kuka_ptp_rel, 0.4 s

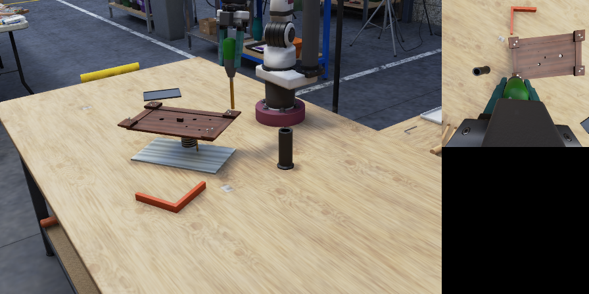R joints -25 -10 121 -18 66 -16, 275 127 282, 20 10 -98, 39 -92 -1, 37. Camera 957 1205 667, -45 -77 -45, -84 53 -6

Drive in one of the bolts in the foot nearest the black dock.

PTP_REL {A1 2.51, A2 -0.38, A3 1.16, A4 0.96, A5 -0.91, A6 -2.54}
GRIP(27.4)
